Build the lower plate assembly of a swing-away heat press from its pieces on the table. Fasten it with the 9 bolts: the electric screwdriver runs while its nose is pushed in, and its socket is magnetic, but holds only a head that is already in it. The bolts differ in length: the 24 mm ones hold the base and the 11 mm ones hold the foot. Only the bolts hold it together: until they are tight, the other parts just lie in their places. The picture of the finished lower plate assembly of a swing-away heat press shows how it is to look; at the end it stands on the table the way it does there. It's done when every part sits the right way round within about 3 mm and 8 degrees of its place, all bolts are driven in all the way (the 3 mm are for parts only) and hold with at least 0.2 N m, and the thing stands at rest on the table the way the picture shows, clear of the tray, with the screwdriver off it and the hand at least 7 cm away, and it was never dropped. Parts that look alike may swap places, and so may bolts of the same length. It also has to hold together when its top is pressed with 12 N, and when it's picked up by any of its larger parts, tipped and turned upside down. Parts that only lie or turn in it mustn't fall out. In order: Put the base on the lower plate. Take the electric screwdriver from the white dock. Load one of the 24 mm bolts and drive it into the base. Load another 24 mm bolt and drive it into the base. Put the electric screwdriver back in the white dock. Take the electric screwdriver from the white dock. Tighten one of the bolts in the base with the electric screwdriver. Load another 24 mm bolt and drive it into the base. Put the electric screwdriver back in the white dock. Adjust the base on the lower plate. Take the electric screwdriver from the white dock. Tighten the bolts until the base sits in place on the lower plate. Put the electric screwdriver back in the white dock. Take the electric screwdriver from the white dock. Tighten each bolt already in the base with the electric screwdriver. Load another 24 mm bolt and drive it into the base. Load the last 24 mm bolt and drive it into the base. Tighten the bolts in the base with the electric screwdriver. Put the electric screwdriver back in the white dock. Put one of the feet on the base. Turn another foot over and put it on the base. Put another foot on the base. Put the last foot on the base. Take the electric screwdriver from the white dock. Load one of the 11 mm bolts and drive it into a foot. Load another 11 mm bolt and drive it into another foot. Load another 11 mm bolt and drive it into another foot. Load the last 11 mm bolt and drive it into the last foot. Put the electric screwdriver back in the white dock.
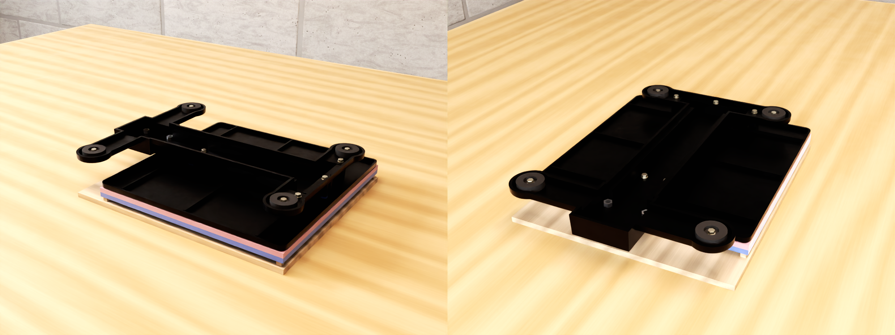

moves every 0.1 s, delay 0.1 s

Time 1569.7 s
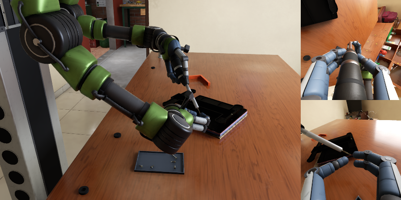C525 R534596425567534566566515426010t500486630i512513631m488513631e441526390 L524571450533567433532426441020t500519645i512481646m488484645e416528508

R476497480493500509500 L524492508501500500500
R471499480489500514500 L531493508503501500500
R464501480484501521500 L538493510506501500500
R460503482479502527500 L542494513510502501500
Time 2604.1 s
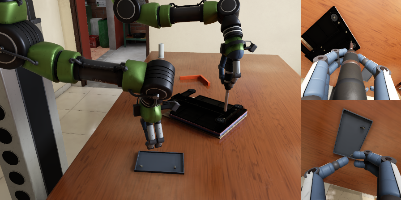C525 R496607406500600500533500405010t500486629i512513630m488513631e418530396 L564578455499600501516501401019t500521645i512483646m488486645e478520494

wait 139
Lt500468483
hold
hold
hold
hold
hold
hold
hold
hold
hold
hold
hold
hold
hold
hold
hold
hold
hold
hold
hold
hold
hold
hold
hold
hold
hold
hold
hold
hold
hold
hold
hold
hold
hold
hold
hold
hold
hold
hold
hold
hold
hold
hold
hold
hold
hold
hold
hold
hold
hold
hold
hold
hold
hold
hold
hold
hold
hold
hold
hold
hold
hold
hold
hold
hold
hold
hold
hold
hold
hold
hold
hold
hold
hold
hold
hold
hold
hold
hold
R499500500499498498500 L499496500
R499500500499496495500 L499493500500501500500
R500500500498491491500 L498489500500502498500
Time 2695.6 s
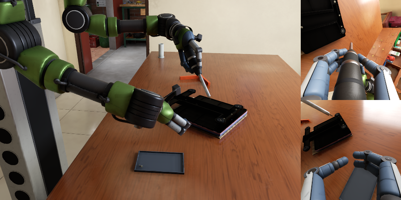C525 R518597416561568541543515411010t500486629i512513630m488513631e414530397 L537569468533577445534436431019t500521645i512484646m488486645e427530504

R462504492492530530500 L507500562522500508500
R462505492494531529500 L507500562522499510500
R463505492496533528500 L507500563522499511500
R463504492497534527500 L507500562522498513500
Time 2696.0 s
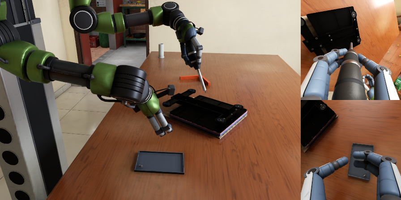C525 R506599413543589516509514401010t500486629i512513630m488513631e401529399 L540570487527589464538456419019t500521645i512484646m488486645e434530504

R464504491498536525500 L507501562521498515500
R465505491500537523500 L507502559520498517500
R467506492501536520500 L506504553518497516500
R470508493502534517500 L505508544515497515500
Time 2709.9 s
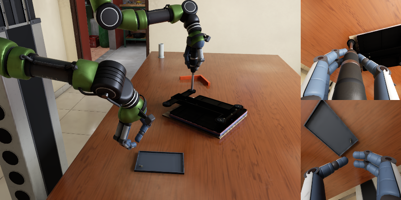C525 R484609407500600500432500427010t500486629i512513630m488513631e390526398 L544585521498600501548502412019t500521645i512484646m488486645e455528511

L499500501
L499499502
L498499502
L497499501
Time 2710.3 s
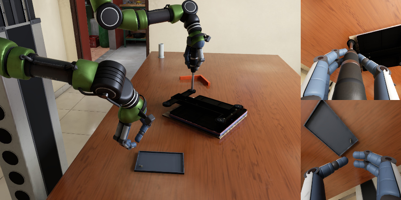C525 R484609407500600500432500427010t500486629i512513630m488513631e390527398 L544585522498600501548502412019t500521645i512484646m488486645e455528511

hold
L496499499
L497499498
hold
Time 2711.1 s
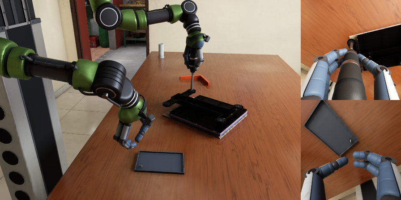C525 R484609407500600500432500427010t500486629i512513630m488513631e390527398 L544585521498600501548502412019t500521645i512484646m488486645e454528510

hold
hold
L499499499499500499500
hold
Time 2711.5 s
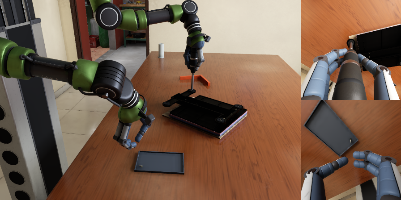C525 R484609407500600500432500427010t500486629i512513630m488513631e390527398 L544585521498600501548502412019t500520645i512483646m488486645e454528510

hold
hold
hold
L500499499
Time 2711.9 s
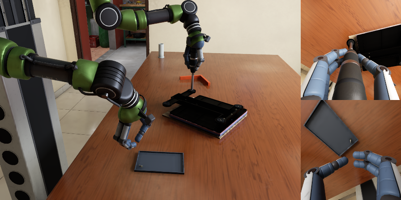C525 R484609407500600500432500427010t500486629i512513630m488513631e390527398 L544585521498600501548502412019t500520645i512483646m488486645e454528510

hold
hold
hold
hold
hold
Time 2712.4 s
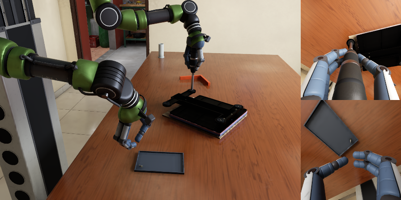C525 R484609407500600500432500427010t500486629i512513630m488513631e390527398 L544585521498600501548502412019t500520645i512483646m488486645e454528510

hold
hold
hold
hold
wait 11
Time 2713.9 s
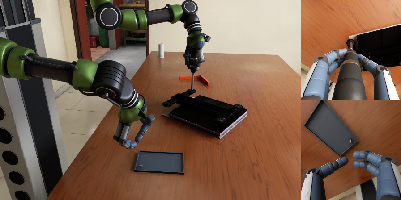C525 R484609407500600500432500427010t500486629i512513630m488513631e390527398 L544585521498600501548502412019t500520645i512483646m488486645e454528510

hold
hold
hold
hold
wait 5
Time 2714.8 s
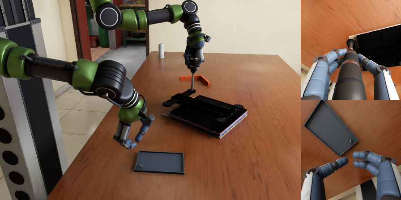C525 R484609407500600500432500427010t500486629i512513630m488513631e390527398 L544585521498600501548502412019t500520645i512483646m488486645e454528510

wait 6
L499498500
L499499501
L498499502
L498499503
L498498503
L499498503
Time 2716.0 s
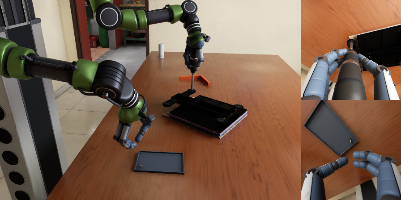C525 R484609407500600500432500427010t500486629i512513630m488513631e390527398 L544585521498600500548501412019t500520645i512484646m488486645e454528510

L499499503
hold
hold
hold
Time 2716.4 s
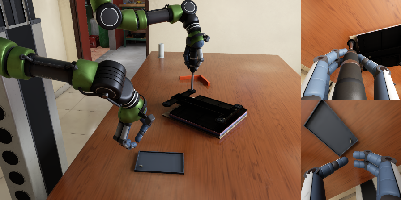C525 R484609407500600500432500427010t500486629i512513630m488513631e390527398 L544585522498600500548501412019t500521645i512484646m488486645e454528511

hold
hold
hold
hold
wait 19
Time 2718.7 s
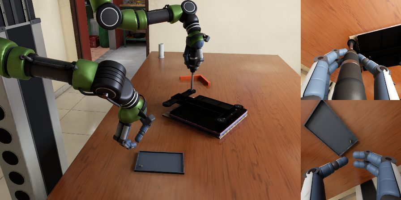C525 R484609407500600500432500427010t500486629i512513630m488513631e390527398 L544585522498600500548501412019t500521645i512484646m488486645e454528511

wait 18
L499499499
hold
L499499498
L498499497
hold
hold
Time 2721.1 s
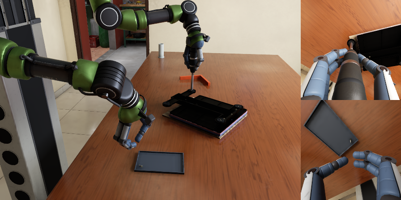C525 R484609407500600500432500427010t500486629i512513630m488513631e390527398 L544585521498600500548501412019t500520645i512484646m488486645e454528511

hold
hold
hold
hold
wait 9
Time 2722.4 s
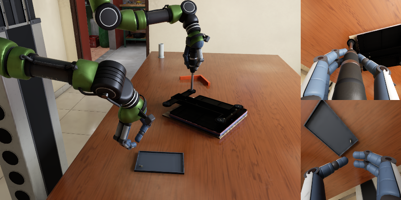C525 R484609407500600500432500427010t500486629i512513630m488513631e390527398 L544585521498600500548501412019t500520645i512483646m488486645e454528510

hold
L499501499
L499502499
L499503499
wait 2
L498502500
L498503500
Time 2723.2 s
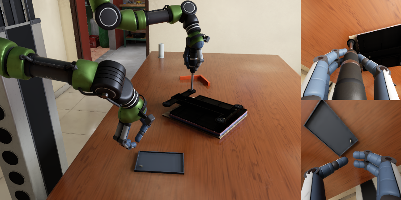C525 R484609407500600500432500427010t500486629i512513630m488513631e390527398 L544585521498600501548501412019t500520645i512483646m488486645e454528510

hold
hold
hold
L498503500
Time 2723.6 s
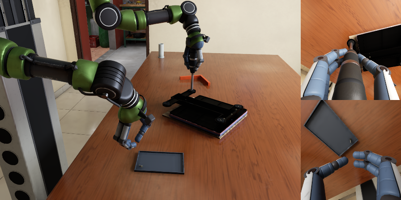C525 R484609407500600500432500427010t500486629i512513630m488513631e390527398 L544585521499600501548501412019t500520645i512484646m488486645e454528510

hold
hold
L498503500
hold
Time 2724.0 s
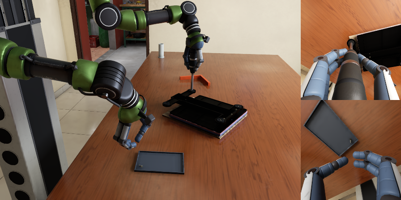C525 R484609407500600500432500427010t500486629i512513630m488513631e390527398 L544586521499600500548501412019t500520645i512484646m488486645e454528510

hold
L498503499
hold
L499503499
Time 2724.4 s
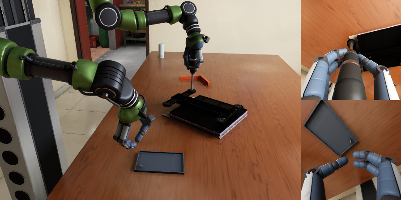C525 R484609407500600500432500427010t500486629i512513630m488513631e390527398 L544586521499600500548501412019t500520645i512484646m488486645e454528510

L499503500
hold
L498503500
hold
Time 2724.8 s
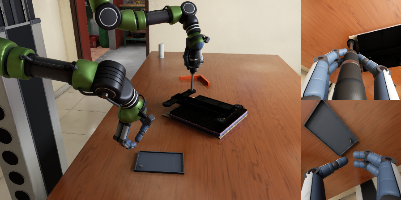C525 R484609407500600500432500427010t500486629i512513630m488513631e390527398 L544586521499600501548501412019t500520645i512484646m488486645e454528510

hold
L498503500
hold
L498504500
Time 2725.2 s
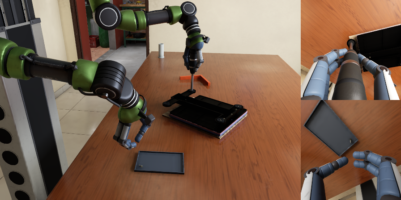C525 R484609407500600500432500427010t500486629i512513630m488513631e390527398 L544586521499600501548501412019t500520645i512484646m488486645e454528510

hold
hold
hold
hold
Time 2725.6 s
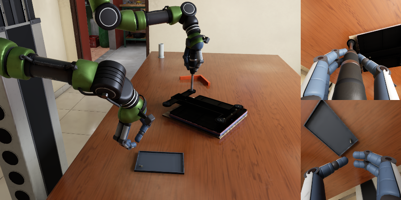C525 R484609407500600500432500427010t500486629i512513630m488513631e390527398 L544586521499600500548501412019t500520645i512484646m488486645e454528510

hold
hold
hold
hold
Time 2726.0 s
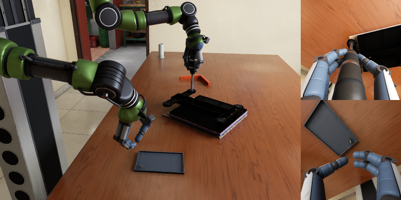C525 R484609407500600500432500427010t500486629i512513630m488513631e390527398 L544586521499600500548501412019t500520645i512484646m488486645e454528510

hold
hold
hold
hold
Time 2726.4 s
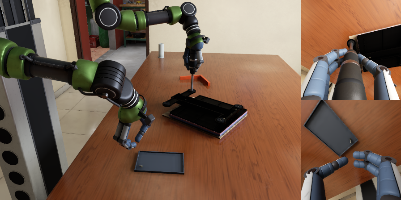C525 R484609407500600500432500427010t500486629i512513630m488513631e390527398 L544587521499600500548501412019t500520645i512484646m488486645e454528510

hold
hold
L499503499t500469484
hold
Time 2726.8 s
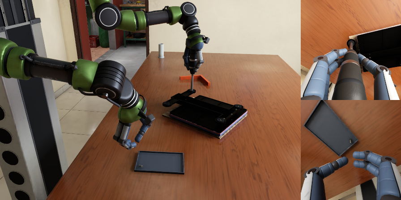C525 R484609407500600500432500427010t500486629i512513630m488513631e390527398 L544587521499600500549501413019t500520645i512483646m488486645e454528510

hold
L498503500
L498504500
hold
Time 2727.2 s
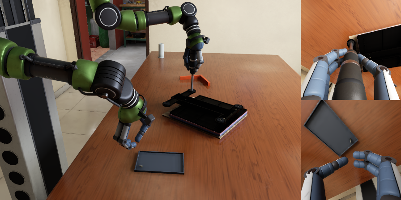C525 R484609407500600500432500427010t500486629i512513630m488513631e390527398 L544587521499600501548501412019t500520645i512483646m488486645e454528510

hold
hold
hold
hold
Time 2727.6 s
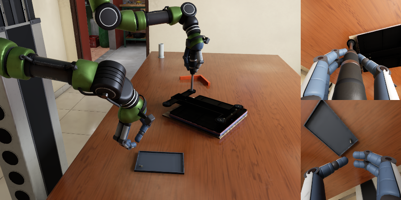C525 R484609407500600500432500427010t500486629i512513630m488513631e390527398 L544587521499600501548501412019t500520645i512483646m488486645e454528510

hold
hold
hold
hold
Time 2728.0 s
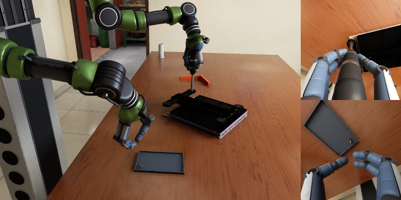C525 R484609407500600500432500427010t500486629i512513630m488513631e390527398 L544587521499600501548501412019t500520645i512483646m488486645e454528510

hold
hold
hold
L498502500
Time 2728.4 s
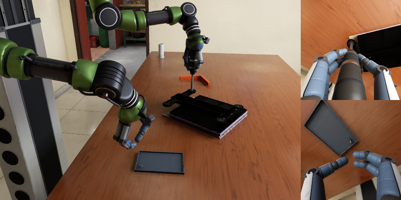C525 R484609407500600500432500427010t500486629i512513630m488513631e390527398 L544587521499600501548501412019t500520645i512483646m488486645e454528510

L498500500
L499496500
L499491500
L499484500
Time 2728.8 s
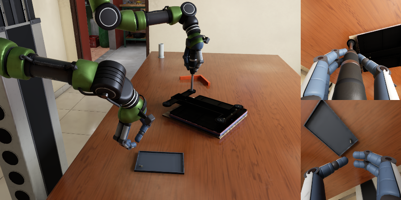C525 R484609407500600500432500427010t500486629i512513630m488513631e390527398 L544586521499600501548501412019t500520645i512483646m488486645e454528510

L499476500
L499473500
L498477499
L499484499
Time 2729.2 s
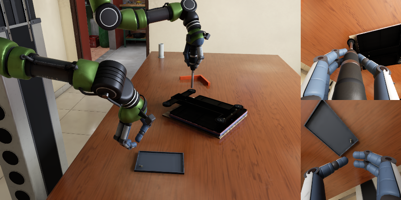C525 R484609407500600500432500427010t500486629i512513630m488513631e390527398 L544580521498600500548501412019t500521645i512483646m488486645e454528510

hold
hold
hold
hold
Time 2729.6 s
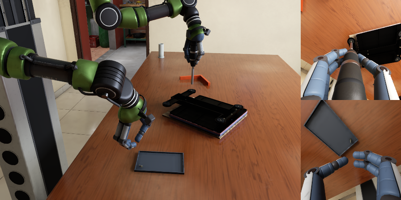C525 R484609407500600500432500427010t500486629i512513630m488513631e390527398 L544578521498600500548501412019t500521645i512483646m488486645e454528510

hold
hold
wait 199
R500500499500502501500 L499496500
R501501499501504502500 L499493500
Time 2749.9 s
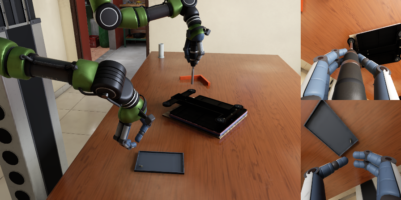C525 R484609407500600500432500427010t500486629i512513630m488513631e390527398 L544577521498600500548501412019t500521645i512483646m488486645e454528510

R502504498501508505500t500501500 L498489498501502499500
R504506497502513508500i500499500m500499500 L498486496502505498500
R506509496502519512500t500501500 L496484491505510495500
R508511495503524515500 L494483487507516492500
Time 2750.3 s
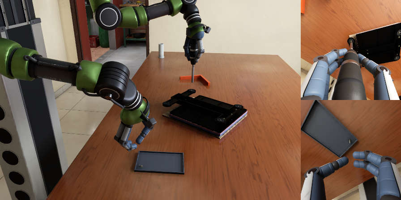C525 R485610406493600502424496435009t500487629i512512630m488512631e394528398 L544574520500600502545502411019t500521645i512483646m488486645e453529510

R508515494503526516500t500501500i500499500m500499500 L492484480511524488500
R508517494502525515500 L489485475513531485500
R507518494502521512500 L487488471516537482500
R505518496501516509500 L486490468516541481500
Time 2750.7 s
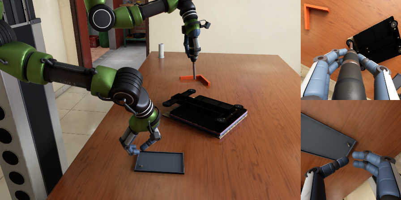C525 R488616405478597509411483457007t500487629i512511630m488511631e403529397 L542570514517598513518510402019t500521645i512483646m488486645e446530507

R502517497501511505500 L486491467517544481500
R500516499500506503500 L486492467516545482500
R500513500 L486492467516545482500
R500509500 L486492466515546483500
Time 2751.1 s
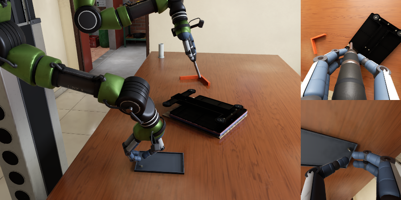C525 R488621404474596512408479466007t500487629i512511630m488511631e407530397 L538568504543589515475528407019t500521645i512484646m488486645e434530505

R499506500 L486492466515546484500
L486492466515547484500
L486492466514547485500
L486492465514547485500
